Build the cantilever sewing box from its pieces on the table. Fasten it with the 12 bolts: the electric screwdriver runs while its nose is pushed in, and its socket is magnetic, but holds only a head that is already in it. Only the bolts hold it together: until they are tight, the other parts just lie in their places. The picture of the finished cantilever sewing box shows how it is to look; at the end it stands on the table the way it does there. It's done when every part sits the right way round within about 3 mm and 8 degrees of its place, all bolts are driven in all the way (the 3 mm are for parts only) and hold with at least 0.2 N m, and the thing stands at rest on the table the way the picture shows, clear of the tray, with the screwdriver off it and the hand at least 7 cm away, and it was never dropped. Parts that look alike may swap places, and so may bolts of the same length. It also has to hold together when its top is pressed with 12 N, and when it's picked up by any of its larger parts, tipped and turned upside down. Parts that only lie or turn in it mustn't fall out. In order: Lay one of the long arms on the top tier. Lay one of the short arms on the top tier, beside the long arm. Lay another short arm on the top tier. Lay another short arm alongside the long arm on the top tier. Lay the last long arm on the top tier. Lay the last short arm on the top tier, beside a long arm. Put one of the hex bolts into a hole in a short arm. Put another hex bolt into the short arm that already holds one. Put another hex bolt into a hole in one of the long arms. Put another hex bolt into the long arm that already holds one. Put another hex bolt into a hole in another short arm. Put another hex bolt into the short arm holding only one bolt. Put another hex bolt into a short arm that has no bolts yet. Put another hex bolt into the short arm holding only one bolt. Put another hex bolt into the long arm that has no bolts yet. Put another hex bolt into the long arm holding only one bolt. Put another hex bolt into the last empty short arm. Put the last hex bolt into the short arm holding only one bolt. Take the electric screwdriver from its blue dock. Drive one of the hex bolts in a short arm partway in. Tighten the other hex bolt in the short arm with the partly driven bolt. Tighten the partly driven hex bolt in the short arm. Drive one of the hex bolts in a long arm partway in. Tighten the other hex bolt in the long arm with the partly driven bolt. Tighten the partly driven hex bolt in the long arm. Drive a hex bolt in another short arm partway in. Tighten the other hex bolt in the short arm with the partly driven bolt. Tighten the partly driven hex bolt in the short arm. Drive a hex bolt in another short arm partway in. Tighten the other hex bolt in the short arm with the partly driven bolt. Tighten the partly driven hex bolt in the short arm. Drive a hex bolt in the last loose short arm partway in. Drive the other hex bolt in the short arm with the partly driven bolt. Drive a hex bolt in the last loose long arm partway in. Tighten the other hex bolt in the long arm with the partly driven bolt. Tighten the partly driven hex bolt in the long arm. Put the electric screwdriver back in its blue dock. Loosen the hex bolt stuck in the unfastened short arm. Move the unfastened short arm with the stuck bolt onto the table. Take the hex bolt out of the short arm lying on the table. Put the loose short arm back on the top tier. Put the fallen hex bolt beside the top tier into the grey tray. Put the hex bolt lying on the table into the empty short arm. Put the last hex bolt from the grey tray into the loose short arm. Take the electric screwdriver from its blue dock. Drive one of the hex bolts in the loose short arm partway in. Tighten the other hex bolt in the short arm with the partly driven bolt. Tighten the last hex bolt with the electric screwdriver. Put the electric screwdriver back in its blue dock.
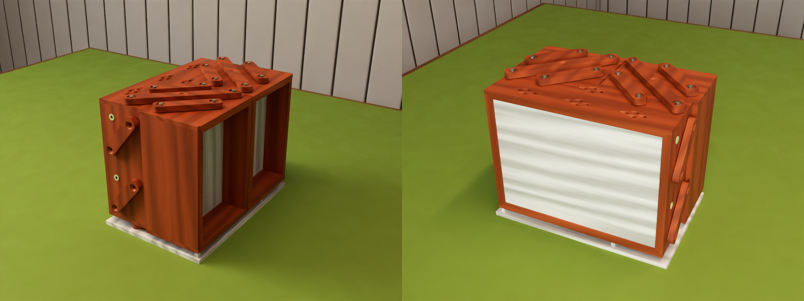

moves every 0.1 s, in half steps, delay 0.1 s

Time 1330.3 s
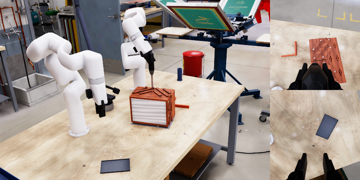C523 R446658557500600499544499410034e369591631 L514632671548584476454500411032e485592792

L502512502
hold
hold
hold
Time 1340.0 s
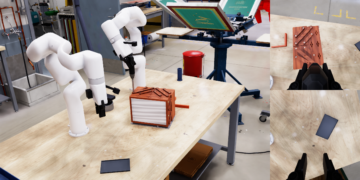C523 R446658557500600499544499410034e369591631 L484631656548585477454501411032e486587773

hold
hold
hold
hold
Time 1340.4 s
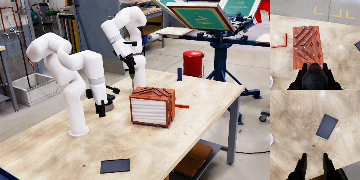C523 R446658557500600499544499410034e369591631 L484631656548585477454501411032e486587773

L500502500
L500508502
L500512502
L502514502
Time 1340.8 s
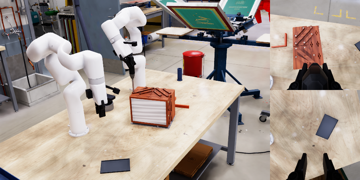C523 R446658557500600499544499410034e369591631 L484631656548585476454501411032e486587773

L502516502
hold
L502512502
hold
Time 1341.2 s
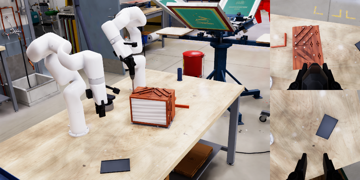C523 R446658557500600499544499410034e369591631 L484632657548585476454500411032e485587774

hold
hold
hold
L502512502
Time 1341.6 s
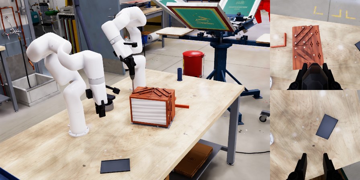C523 R446658557500600499544499410034e369591631 L484633657547585476454500411032e485587774

hold
hold
hold
hold
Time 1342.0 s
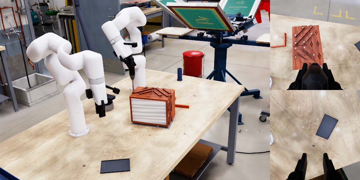C523 R446658557500600499544499410034e369591631 L484633657547585476454500411032e485587774

hold
hold
hold
hold
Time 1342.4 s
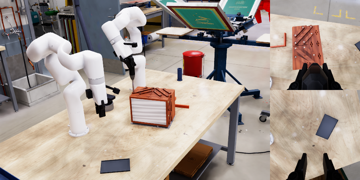C523 R446658557500600499544499410034e369591631 L484633657547585476454500411032e485587774

L502512502
hold
hold
L500512502502500500500
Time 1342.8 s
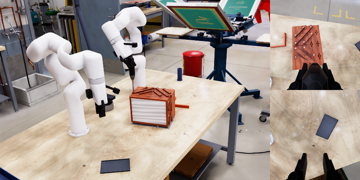C523 R446658557500600499544499410034e369591631 L484633657547585476454500411032e485587774

hold
hold
hold
hold
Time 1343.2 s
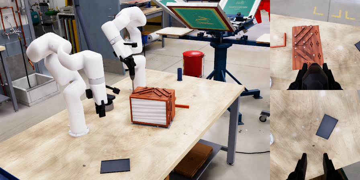C523 R446658557500600499544499410034e369591631 L484633657548584475454500411032e485587774

hold
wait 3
L502508500
L502502500
L502498498
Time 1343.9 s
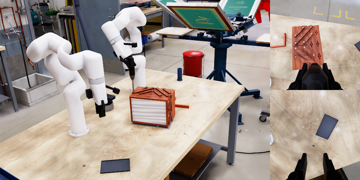C523 R446658557500600499544499410034e369591631 L484633657548584475454500411032e485587774

L500496498
L500496498
hold
hold
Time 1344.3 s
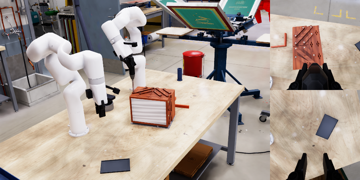C523 R446658557500600499544499410034e369591631 L484632656548585476454501411032e486587773

hold
hold
hold
hold
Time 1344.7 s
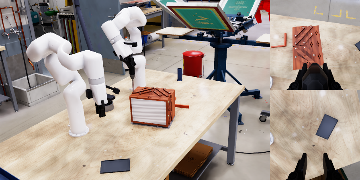C523 R446658557500600499544499410034e369591631 L484632656548585476454501411032e486587773

hold
hold
hold
hold
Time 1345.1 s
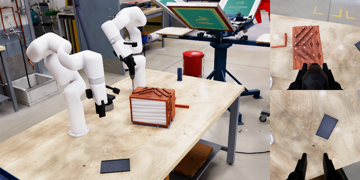C523 R446658557500600499544499410034e369591631 L484632656548585476454501411032e486587773

hold
hold
hold
hold
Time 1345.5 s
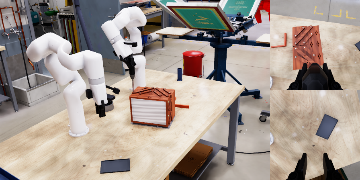C523 R446658557500600499544499410034e369591631 L484632656548585476454501411032e486587773

hold
hold
hold
hold
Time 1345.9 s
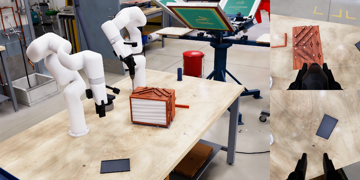C523 R446658557500600499544499410034e369591631 L484632656548585476454501411032e486587773

hold
hold
hold
hold
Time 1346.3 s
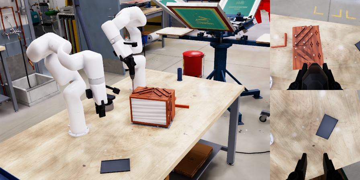C523 R446658557500600499544499410034e369591631 L484632656548585476454501411032e486587773

hold
hold
hold
hold
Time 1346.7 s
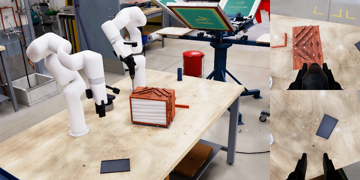C523 R446658557500600499544499410034e369591631 L484632656548585476454501411032e486587773

hold
hold
hold
hold
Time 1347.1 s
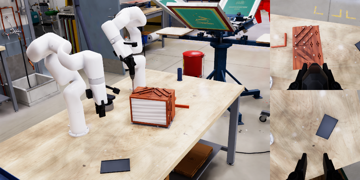C523 R446658557500600499544499410034e369591631 L484632656548585476454501411032e486587773

hold
hold
hold
hold
